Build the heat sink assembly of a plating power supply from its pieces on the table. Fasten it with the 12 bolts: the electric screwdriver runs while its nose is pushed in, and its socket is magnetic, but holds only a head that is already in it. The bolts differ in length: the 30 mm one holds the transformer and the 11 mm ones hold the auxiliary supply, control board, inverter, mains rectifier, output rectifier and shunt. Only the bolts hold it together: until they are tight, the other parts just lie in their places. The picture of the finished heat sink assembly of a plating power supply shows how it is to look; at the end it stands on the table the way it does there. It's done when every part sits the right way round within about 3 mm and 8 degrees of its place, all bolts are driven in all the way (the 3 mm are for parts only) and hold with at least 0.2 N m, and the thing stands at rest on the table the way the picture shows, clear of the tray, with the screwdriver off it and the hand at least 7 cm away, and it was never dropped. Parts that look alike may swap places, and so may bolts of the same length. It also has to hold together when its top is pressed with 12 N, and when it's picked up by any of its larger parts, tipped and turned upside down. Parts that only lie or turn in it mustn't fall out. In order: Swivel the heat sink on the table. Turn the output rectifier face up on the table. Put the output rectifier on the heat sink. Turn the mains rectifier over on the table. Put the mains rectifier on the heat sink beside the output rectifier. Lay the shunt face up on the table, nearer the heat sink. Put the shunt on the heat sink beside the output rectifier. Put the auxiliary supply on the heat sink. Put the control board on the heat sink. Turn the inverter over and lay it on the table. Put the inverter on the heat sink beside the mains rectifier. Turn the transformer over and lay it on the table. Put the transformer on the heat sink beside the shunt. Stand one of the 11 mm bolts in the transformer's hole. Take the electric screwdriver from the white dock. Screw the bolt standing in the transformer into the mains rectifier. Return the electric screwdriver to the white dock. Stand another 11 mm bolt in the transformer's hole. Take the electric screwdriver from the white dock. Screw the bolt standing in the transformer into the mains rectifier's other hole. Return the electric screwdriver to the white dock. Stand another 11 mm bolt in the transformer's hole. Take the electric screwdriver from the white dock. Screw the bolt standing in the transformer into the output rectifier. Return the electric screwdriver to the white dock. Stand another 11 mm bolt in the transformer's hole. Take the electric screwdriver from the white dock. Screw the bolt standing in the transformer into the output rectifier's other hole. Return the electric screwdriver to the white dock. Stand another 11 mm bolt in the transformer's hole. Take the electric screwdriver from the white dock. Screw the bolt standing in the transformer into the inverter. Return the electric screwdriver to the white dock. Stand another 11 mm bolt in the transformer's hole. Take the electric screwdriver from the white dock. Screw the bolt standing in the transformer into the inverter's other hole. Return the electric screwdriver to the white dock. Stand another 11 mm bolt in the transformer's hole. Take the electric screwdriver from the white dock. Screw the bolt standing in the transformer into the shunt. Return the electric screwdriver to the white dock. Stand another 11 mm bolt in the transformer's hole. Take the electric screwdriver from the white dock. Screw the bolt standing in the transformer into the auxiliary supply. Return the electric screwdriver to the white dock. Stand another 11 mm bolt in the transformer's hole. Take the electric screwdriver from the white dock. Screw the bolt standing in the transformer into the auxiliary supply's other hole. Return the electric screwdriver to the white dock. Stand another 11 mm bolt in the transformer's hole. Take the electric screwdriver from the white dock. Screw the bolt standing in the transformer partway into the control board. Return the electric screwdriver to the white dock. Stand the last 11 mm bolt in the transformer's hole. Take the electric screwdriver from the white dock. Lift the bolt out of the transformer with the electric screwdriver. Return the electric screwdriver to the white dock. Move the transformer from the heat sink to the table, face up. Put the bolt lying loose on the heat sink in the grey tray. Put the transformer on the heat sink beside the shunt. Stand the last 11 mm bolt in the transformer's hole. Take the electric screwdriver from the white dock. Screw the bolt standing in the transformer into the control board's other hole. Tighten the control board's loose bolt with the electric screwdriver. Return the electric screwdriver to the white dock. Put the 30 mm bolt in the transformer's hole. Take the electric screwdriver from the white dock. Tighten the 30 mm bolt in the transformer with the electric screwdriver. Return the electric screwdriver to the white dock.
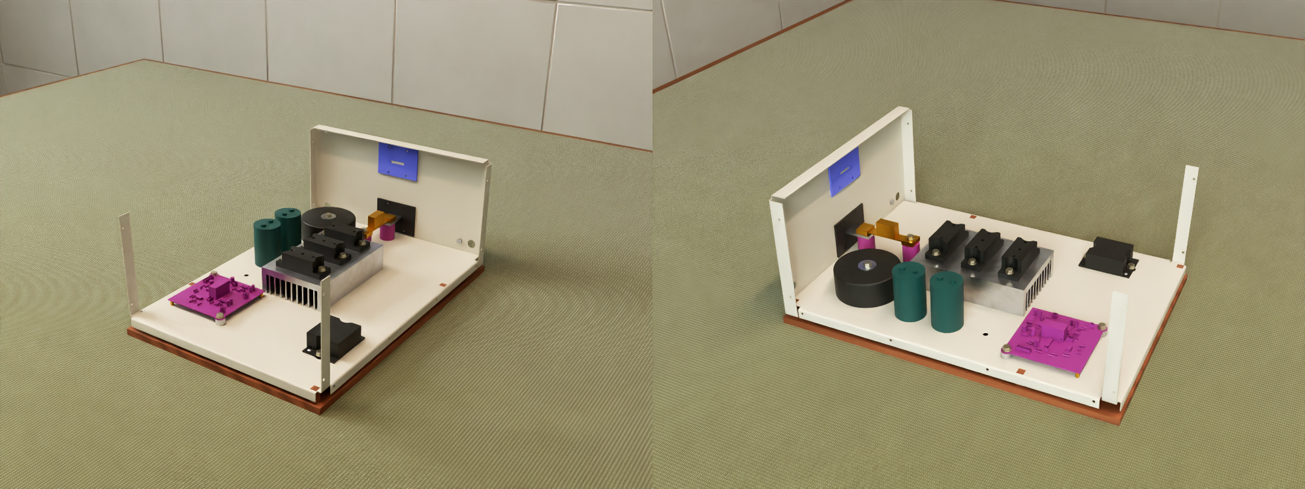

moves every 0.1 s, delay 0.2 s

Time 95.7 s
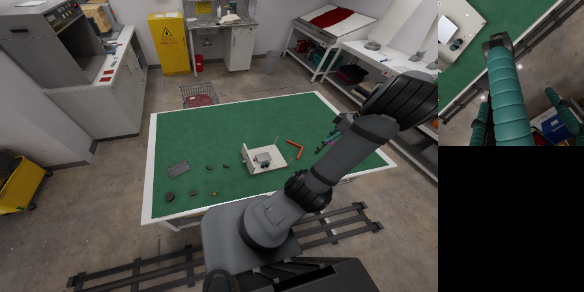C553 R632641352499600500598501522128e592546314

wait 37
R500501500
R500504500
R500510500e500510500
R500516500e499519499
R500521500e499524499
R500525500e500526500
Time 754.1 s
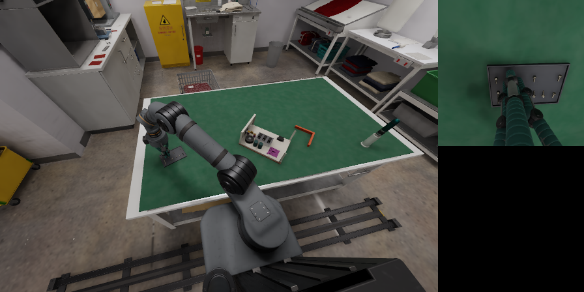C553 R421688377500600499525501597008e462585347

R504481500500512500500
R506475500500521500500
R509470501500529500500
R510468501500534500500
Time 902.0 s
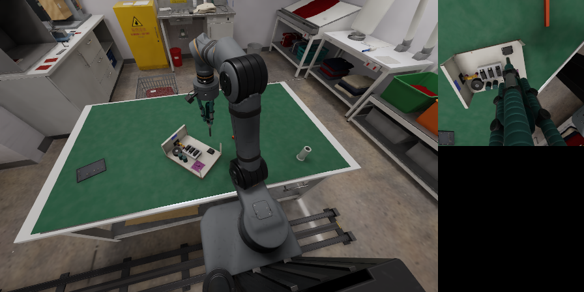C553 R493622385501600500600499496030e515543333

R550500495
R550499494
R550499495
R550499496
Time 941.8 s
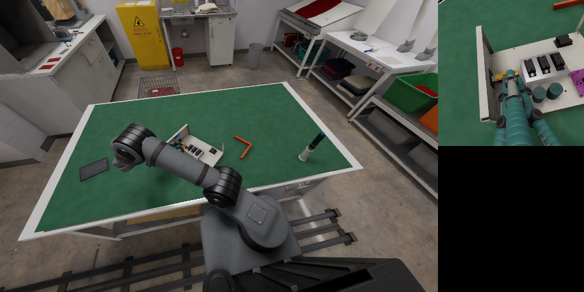C553 R442670382547554570587458474009e442583318

R501501500
hold
hold
hold
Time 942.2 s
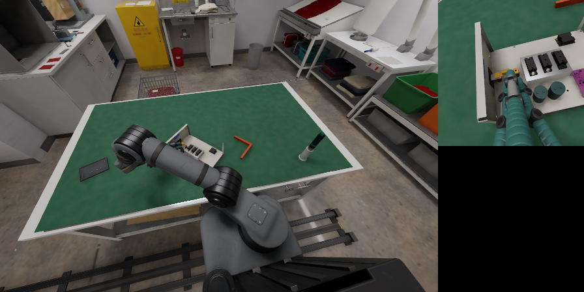C553 R442671382546554570587458475009e442585318

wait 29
R500501500501500499500
R499501500503500498500
R499502499504500497500
R498503498505500497500
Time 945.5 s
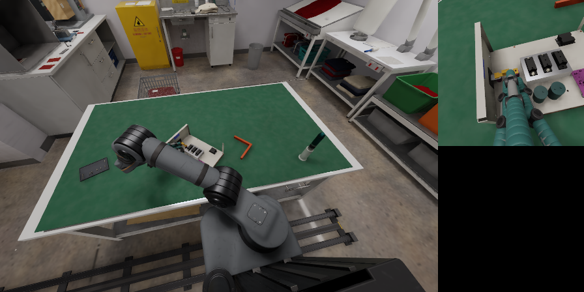C553 R442671382546554570587458475009e441585318

R498504498505500497500
R499504498505500496500
R499503499506499496500
R499503499506499497500
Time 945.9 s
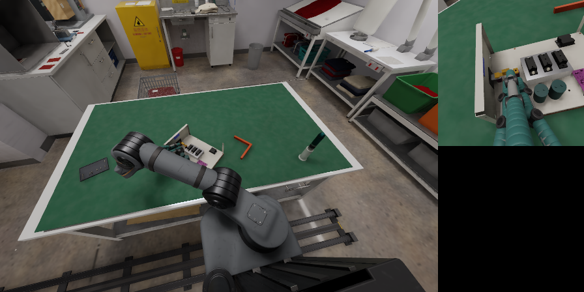C553 R441673381549547574585456472009e438591316

R499504498505500497500
R499504498505500497500
R499504499505499497500
R499504499503499498500
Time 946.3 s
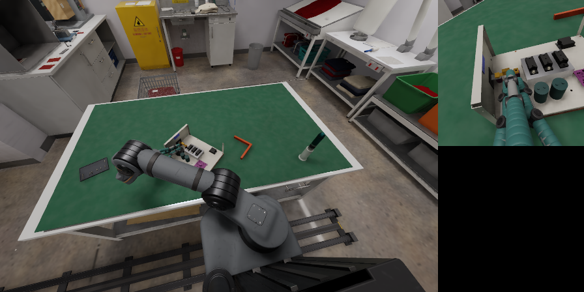C553 R441674381551538577583454468009e436598314

R499503500501500499500
R500502500
R500502500
hold
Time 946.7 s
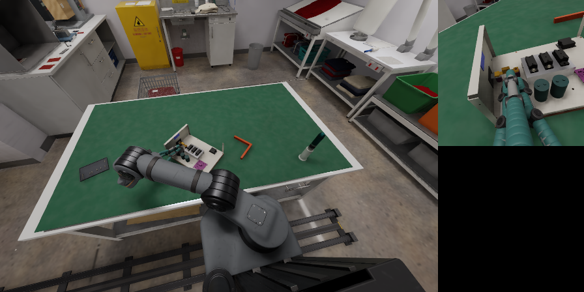C553 R440676380551533579582453466009e434603313

R500501500
R500501500
R500501500
R500501500
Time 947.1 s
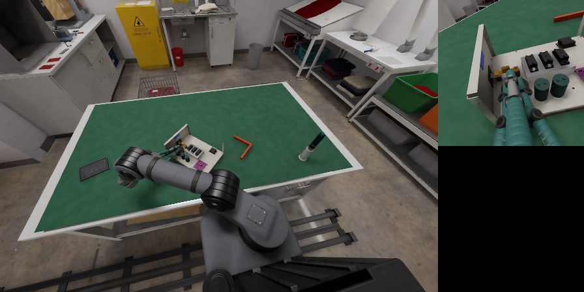C553 R440676380552533579582453466009e434603313

R500501500
R500501500
R500501500
R500501500
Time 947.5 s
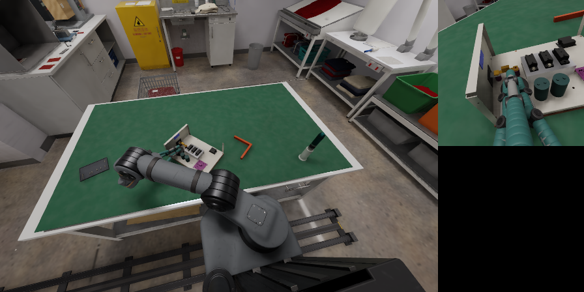C553 R440677380552533579581453466009e434604313

R500501500
R500501500
R500501500
hold
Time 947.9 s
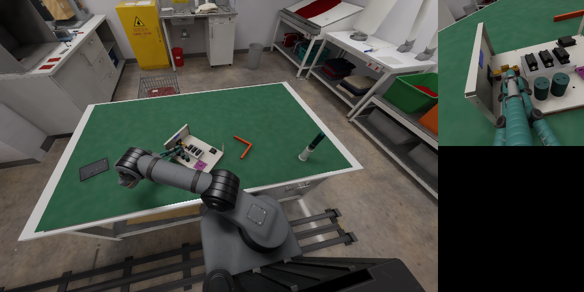C553 R440677380552533579582453466009e434604313

hold
hold
hold
hold
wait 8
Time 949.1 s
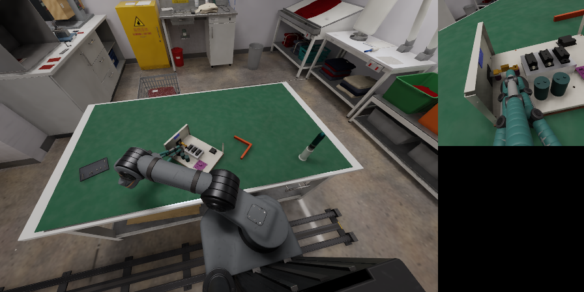C553 R440677380552533579582453467009e434604313

hold
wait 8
R500500500500500500505
hold
hold
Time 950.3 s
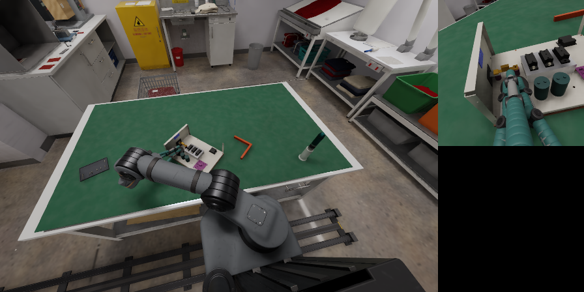C553 R440677380552533579582453467009e434604313

hold
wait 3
R500499500
R499499499
R499497498
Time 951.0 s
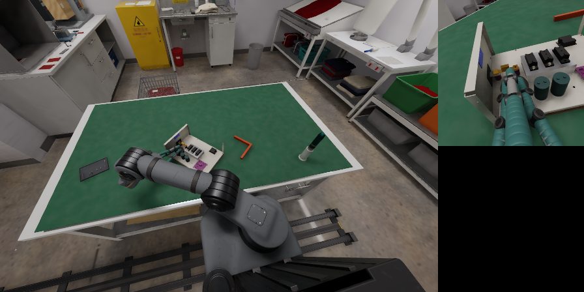C553 R440677380552533579582453467014e434604313

R498495497500500500506
R498490497
R499484496
R503476496499500501500
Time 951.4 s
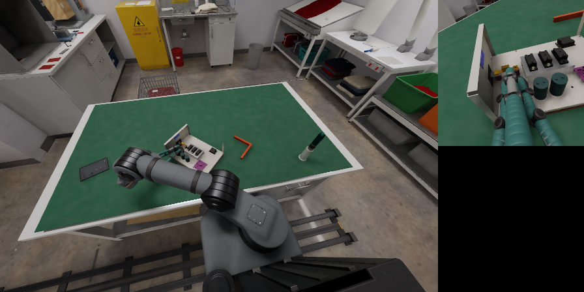C553 R440676379551533579582453467020e434603312

R509469496497500502540
R516464498494501503540
R522462498492501505536
R526461499491501505500
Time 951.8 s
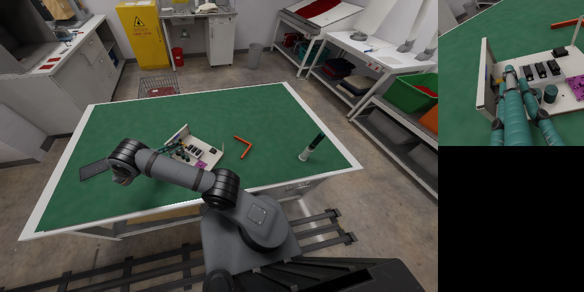C553 R442664378550537578583454469031e437591311

R528460500491501505500
R528459500491501505500
R528459499491501505500
R528459499491502506500
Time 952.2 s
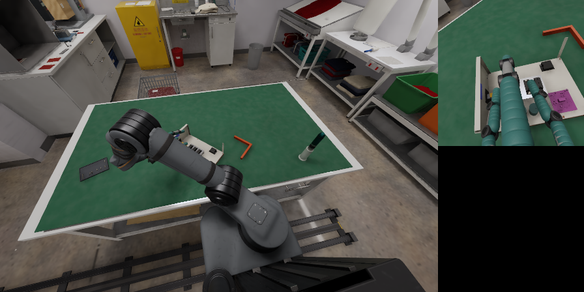C553 R453647377546551572587457475062e452566313

R529461499491502506500
R532469500489501506500
R537478500487501507500
R543488500486501508500
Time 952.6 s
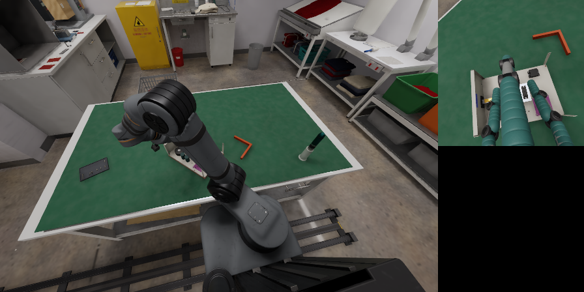C553 R464631377541564565590462480062e476548312

R546496499484501509500
R548500499483501510500
R548501499483501510500
R549501498483501511500
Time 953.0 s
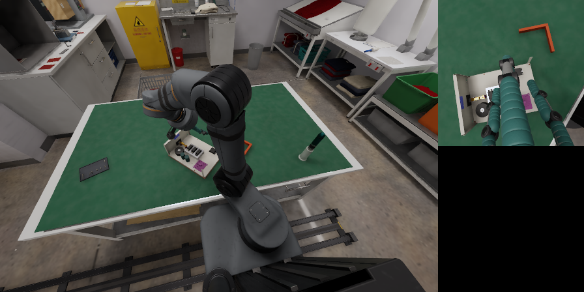C553 R484625376530583546595472488062e503540311

R549501497483500511500
R548501498484500510500
R548501499486500508500
R549500498489500506500
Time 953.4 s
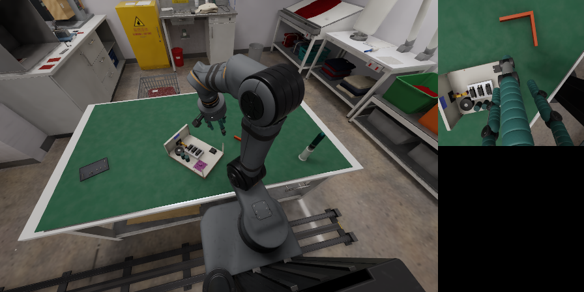C553 R503626375517595526599484493062e525539311

R550500498492500505500
R550500498495500503500
R550500499496500502500
R549501500496500501500
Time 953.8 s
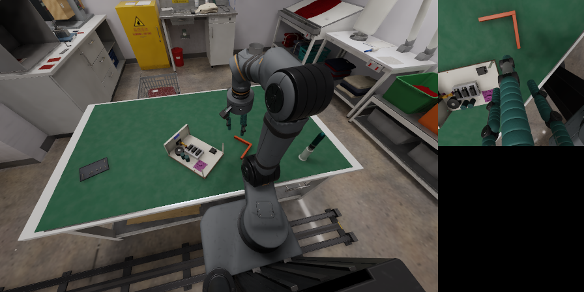C553 R527626375505599509600496495062e537539313

R550501500496500501500
R550501500496500502500
R550500500497500502500
R550500500498501501500
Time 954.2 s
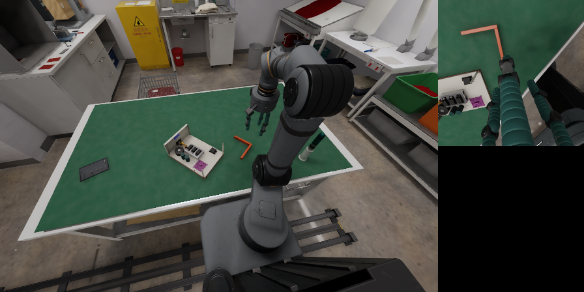C553 R546626374502600504600498496062e546539314

R550500500498501500500
R550500499
R550500500
R550500500
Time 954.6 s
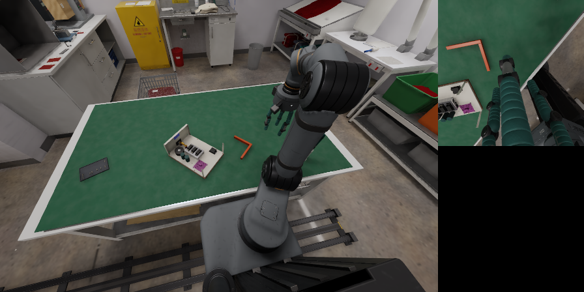C553 R571626375499600500600501495062e556540318

R550499500
R551499500
R551500500
R551500500
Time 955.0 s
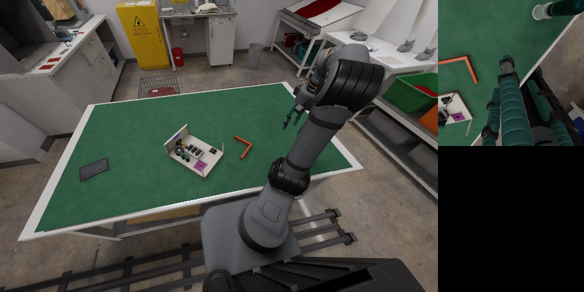C553 R590626375499600500600501495062e567541322

R550500500
R550501500
R547502500
R540506499
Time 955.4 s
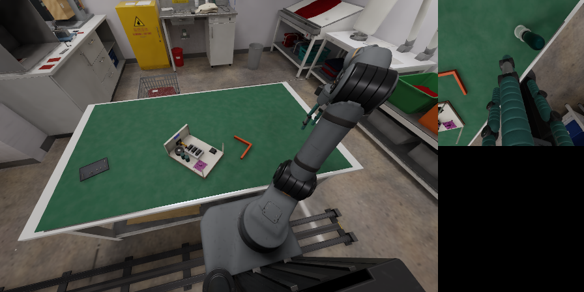C553 R615626375499600500600501495062e580545327

R530510499
R517511500
R507509501
hold
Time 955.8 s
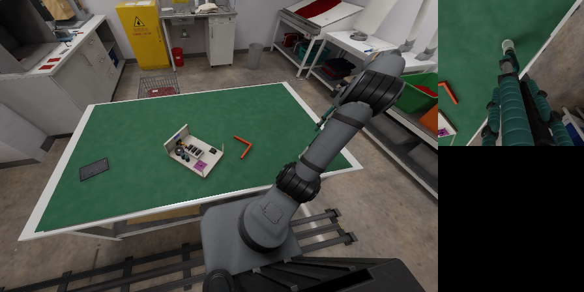C553 R631629375499600500600501495062e592551331

R500501500
hold
hold
hold
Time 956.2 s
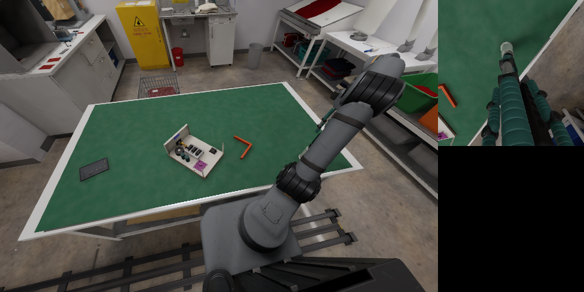C553 R632631375500600500600500495062e593552331

R500500500
R500501500500500500494
R500504500
R500509500
R499518500
R499526499
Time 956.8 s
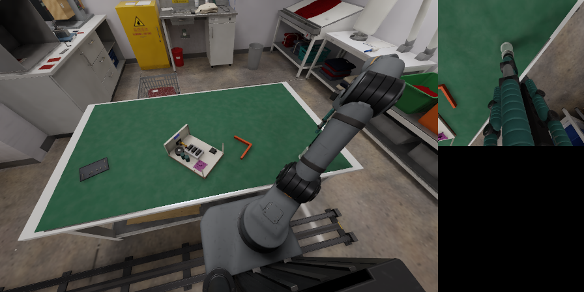C553 R632632375500600500600500495056e593552331

R500532499
R501535500
R500535500
R500531500
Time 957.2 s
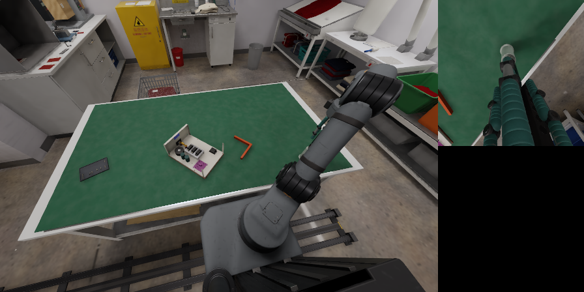C553 R632644375500600500600500495056e594553332

R500524500
R500518500
R500511500
R500505500500499500460
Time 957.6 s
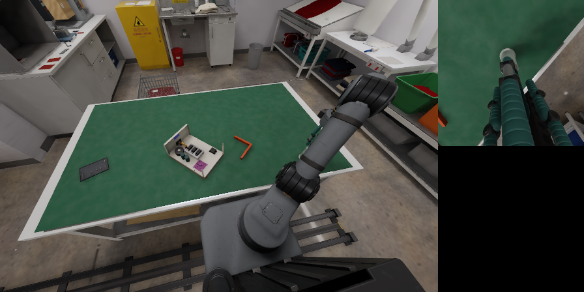C553 R632657374500600500600500495056e596556335

R500502500500499500460
R500501500500500500460
R500501500500500500460
R500501500500500500463
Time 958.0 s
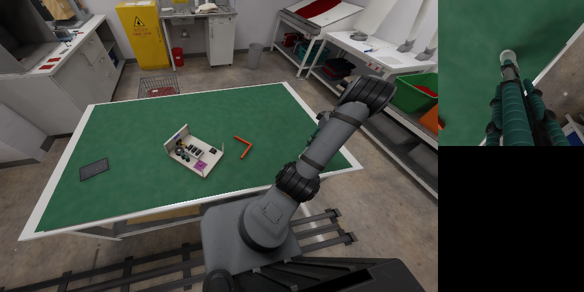C553 R632659375500600500600500496046e597557336

hold
hold
hold
hold
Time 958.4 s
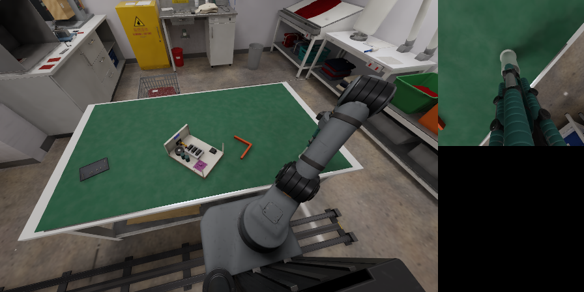C553 R632659375499600500600501495030e597557336

R501500500
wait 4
R501498500
R501495500
R501488500
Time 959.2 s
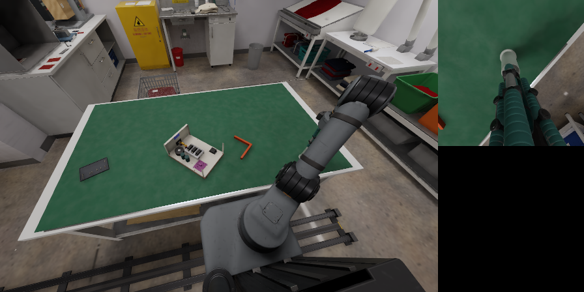C553 R632659374499600500600501495030e597557336

R500480500
R499473500
R499470501
R500467501
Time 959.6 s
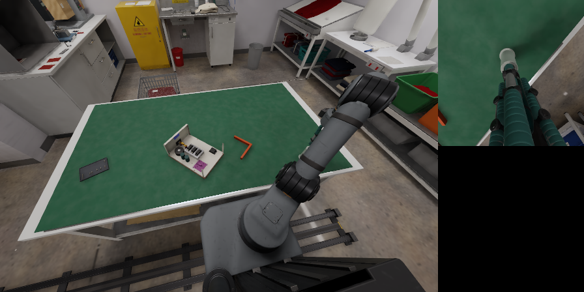C553 R632653374500600500600500495030e596556335

R499467500
R499470500
R500475500
R500483500
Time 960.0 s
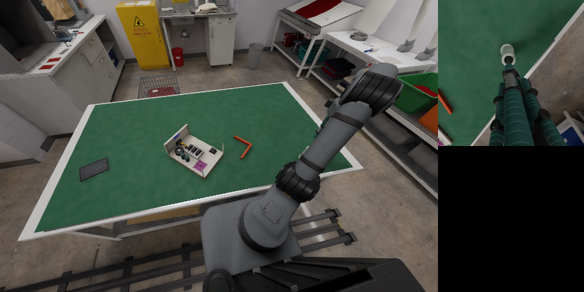C553 R632639375500600500600500496030e593553332

R500490500
R500495500
hold
hold
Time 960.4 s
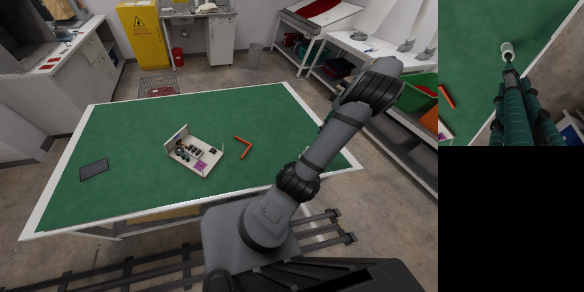C553 R632632375500600500600500496030e592552331

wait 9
R498498500
R492496500
R483492500
R471487500
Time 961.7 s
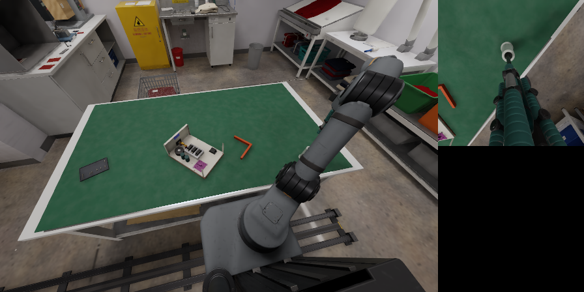C553 R631632375499600500600501495030e592552331

R462483501
R455482501
R452484501
R450488501
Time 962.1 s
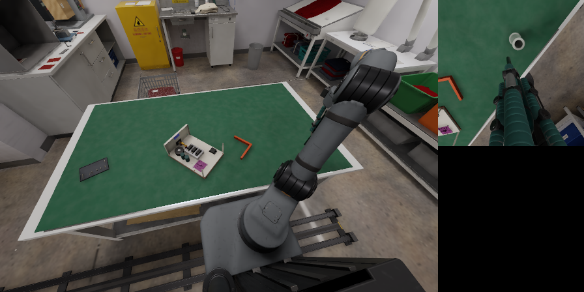C553 R618627375500600501600500496030e584547328

R449493501
R448497502e475493490
R448499503
R449500502
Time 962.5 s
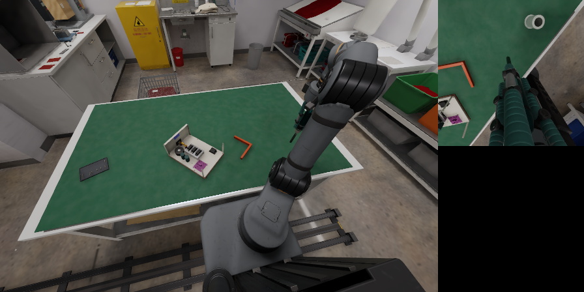C553 R596622375500600500600500495030e570542324

R449500502
R449499502
R449499502
R449499502
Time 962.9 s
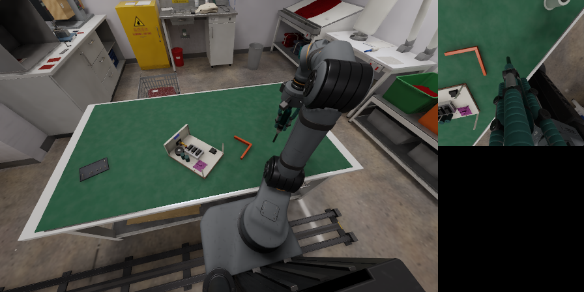C553 R573623376500600500600500495030e559540320

R448499502
R448499502
R448499502
R448499501
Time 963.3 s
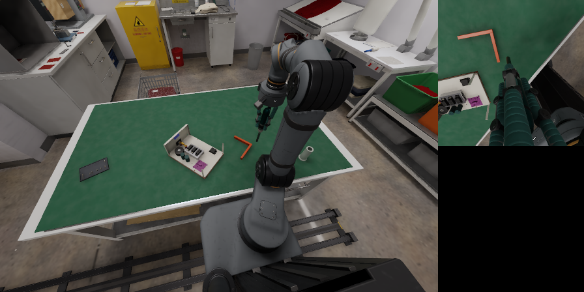C553 R550623377500600499600500495030e549539319

R448499501
R448499502
R448499503
R448499502
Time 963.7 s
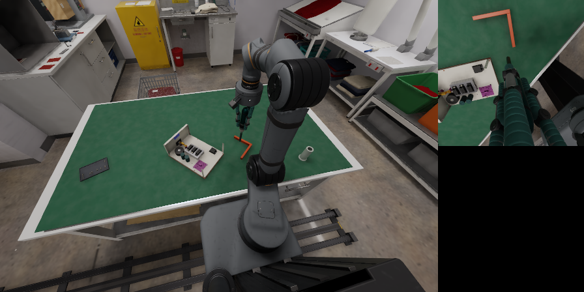C553 R527623377500600499600500495030e540539321

R449498501501500500500
R449498501
R448499501
R448499502
